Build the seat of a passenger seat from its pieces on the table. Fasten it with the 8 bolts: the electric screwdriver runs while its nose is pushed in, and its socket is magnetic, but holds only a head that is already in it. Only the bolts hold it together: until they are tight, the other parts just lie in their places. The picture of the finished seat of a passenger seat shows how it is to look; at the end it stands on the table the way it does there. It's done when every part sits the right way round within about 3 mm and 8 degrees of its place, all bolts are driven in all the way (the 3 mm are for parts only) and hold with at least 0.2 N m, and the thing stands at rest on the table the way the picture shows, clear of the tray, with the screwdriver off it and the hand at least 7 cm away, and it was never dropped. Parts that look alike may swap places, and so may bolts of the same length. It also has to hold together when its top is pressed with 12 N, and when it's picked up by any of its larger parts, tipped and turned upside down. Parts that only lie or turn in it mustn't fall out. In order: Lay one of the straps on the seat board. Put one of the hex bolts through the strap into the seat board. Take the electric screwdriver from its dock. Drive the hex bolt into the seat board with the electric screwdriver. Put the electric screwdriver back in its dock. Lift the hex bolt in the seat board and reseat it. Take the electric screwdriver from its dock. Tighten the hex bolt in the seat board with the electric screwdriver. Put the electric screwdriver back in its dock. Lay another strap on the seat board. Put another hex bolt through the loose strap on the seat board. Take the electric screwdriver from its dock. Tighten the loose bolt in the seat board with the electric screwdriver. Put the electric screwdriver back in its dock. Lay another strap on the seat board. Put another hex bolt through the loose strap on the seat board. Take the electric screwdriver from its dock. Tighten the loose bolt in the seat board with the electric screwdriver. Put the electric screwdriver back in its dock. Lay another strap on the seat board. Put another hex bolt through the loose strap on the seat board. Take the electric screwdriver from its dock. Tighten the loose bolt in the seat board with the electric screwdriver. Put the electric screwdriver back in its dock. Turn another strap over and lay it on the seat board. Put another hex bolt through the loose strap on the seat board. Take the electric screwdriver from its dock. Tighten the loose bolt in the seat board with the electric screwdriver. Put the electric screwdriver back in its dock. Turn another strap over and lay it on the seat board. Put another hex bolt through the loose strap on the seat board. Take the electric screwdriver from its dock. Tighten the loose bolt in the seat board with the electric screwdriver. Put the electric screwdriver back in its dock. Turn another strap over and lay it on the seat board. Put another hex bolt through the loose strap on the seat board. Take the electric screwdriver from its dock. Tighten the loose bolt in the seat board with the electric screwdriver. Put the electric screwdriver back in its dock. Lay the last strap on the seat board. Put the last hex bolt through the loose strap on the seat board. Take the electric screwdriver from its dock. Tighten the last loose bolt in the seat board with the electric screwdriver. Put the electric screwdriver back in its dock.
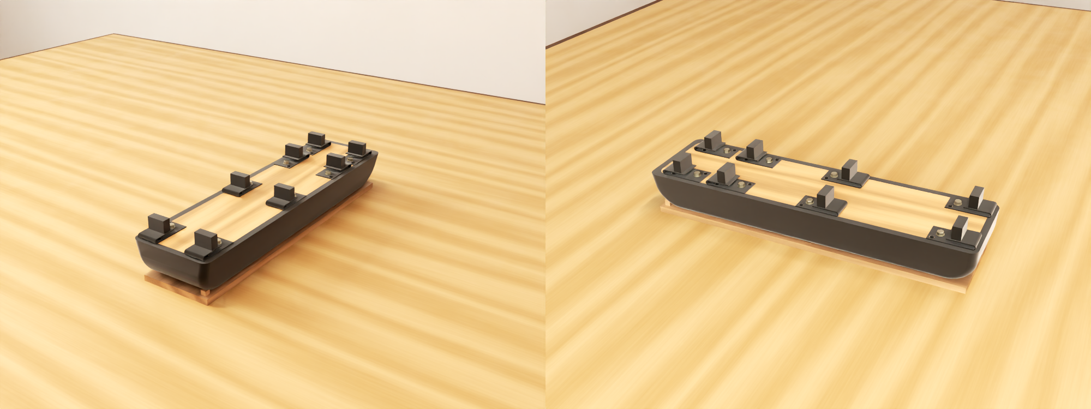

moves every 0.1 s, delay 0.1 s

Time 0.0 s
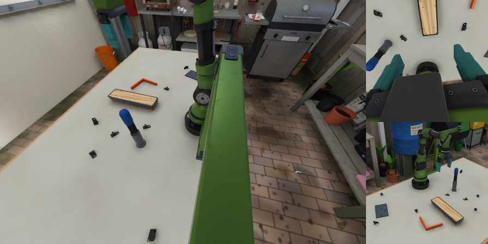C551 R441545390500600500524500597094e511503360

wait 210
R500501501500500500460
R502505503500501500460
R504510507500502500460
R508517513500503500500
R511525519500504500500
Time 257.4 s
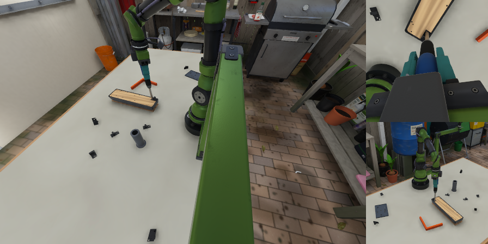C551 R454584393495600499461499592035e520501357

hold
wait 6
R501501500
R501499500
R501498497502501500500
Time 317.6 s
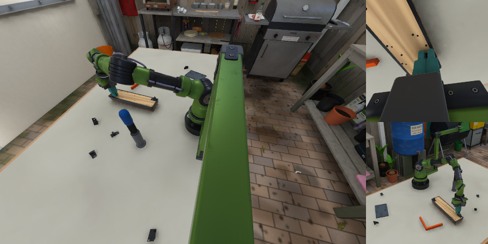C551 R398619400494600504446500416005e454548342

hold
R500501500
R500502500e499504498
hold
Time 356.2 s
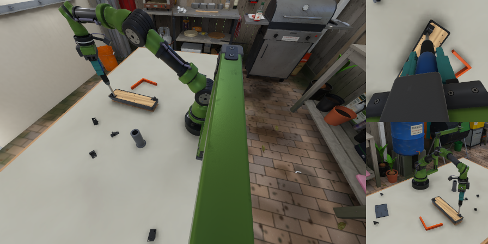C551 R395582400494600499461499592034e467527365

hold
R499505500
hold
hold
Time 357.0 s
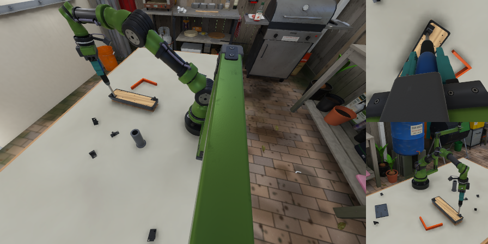C551 R395583400495600499461499592034e467528365

R500504500
hold
hold
hold
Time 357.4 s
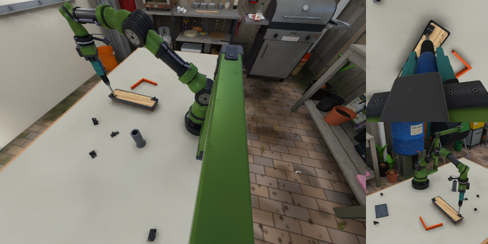C551 R395583400495600499461499592034e467528365

hold
hold
R499505500
R499504499
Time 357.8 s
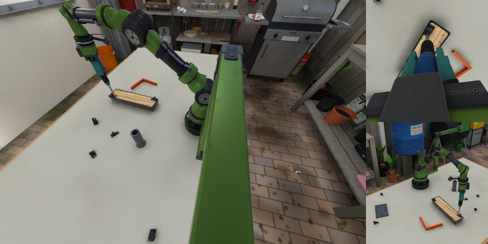C551 R395583400495600499461499592034e467528365

hold
hold
hold
hold
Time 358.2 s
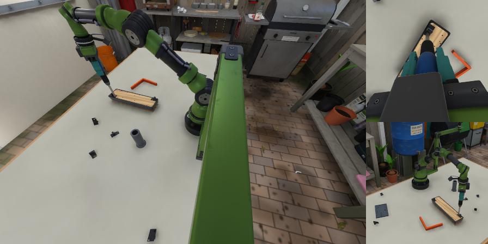C551 R395583400495600499461499592034e467528365

hold
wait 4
R499502500
R499500500
R503500500500500503500
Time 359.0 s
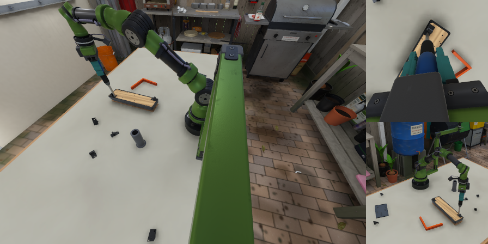C551 R394583400495600499461499592034e466528366

R508501499500500506500
R511500498500500508500
R513501498500500509500
R514501498500500510500
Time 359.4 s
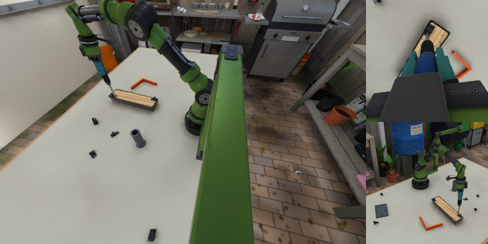C551 R398582400487599499462496592034e473521363

R513501498500500510500
R512502498500500509500
R513502498500500509500
R513503498500500509500
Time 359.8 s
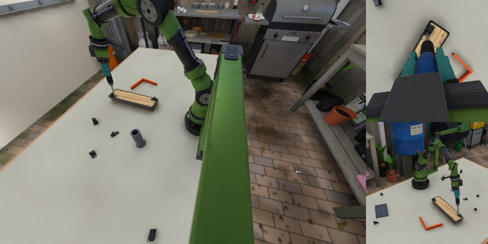C551 R403583399472596500463489592034e485512360

R513504499500500509500
R512504499499500508500
R512504499499500507500
R509502498500499505500
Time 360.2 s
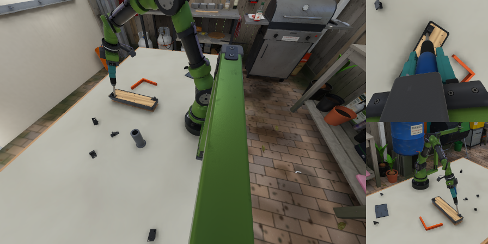C551 R409585399458591501465483592034e495507360

R505500499
R503496499
R503493500499500499500
R504488500
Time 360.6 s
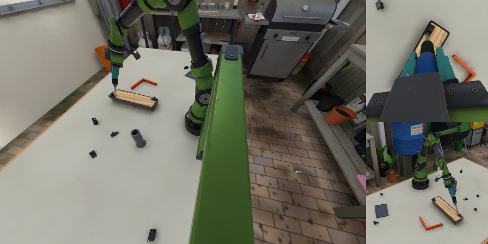C551 R412585398454589501465481592034e499506360

R507484499
R510484492500500499500
R512485483500500498500
R515486471500500496500
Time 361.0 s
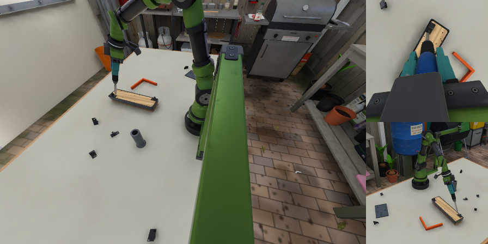C551 R415579397455589501465482592034e504504359

R518487462499500494500
R519487457499500493500
R519486457499500493500
R520486457499500493500
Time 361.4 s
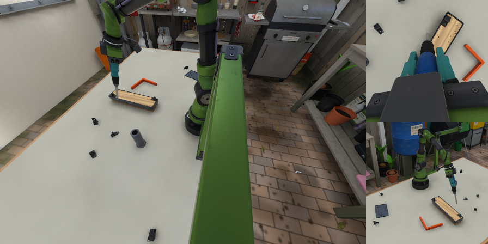C551 R423573379463593500464486592034e517502357

R521487457499500493500
R519489458500500493500
R517490459500499494500
R516491461499499494500
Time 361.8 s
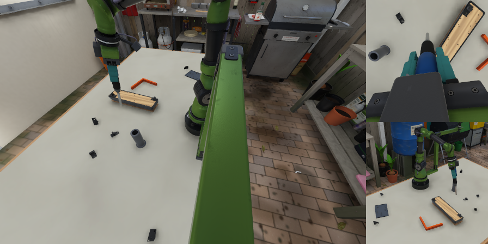C551 R430568363472596500463489592034e523501357

R517493462499500494500
R518493462499500494500
R518493462499500494500
R517494463499500494500
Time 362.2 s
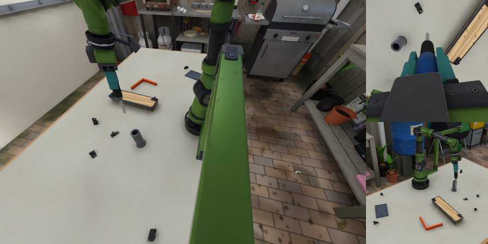C551 R437565347481598499462493592034e526501356

R517496464500500494500
R516498466500500495500
R515499467499500495500
R511505475499500496500
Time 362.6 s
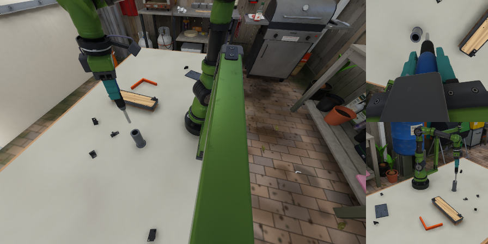C551 R445563331489599499462497592034e525501355

R507515483500500497500
R504524492
R502529497
R500532501
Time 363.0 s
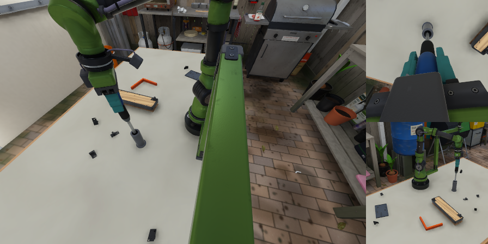C551 R448570323493600498462499592034e523501354

R500533502
R500530501
R500525500
R500518500
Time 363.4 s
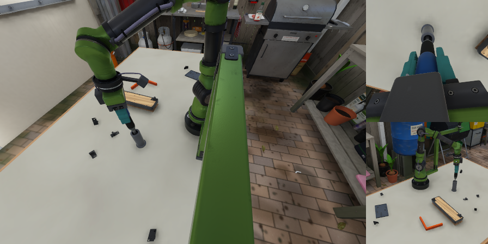C551 R448584323493600498462499592034e520501353

R500512500
R500509501
R500508501
R500505501
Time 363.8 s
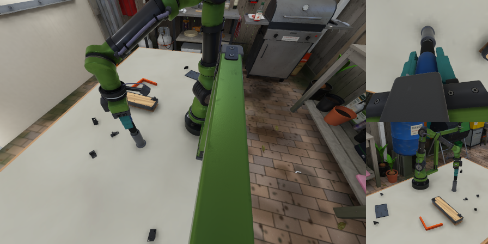C551 R448591323493600498462499592034e517502352

hold
hold
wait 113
R500499500499500500530
R500500500
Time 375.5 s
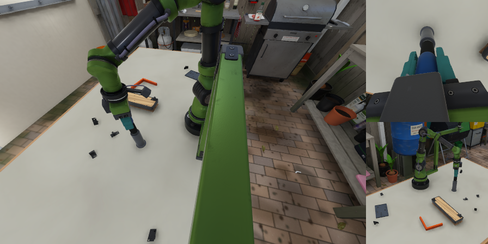C551 R448592323493600498462499592034e517502352

hold
hold
hold
hold
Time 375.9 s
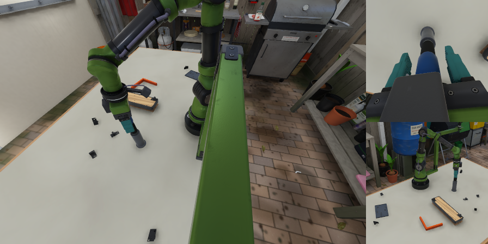C551 R448592323493600498462500592064e517502352

hold
R503499501
R506497502
R510493503
R512489505
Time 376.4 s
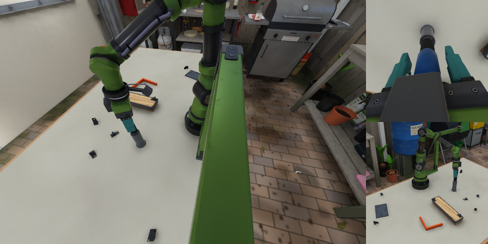C551 R450591324493600498462500592064e518502352

R508490504500501499500
R498494499500503499500
R488500494499505499500
R480506489499506498500
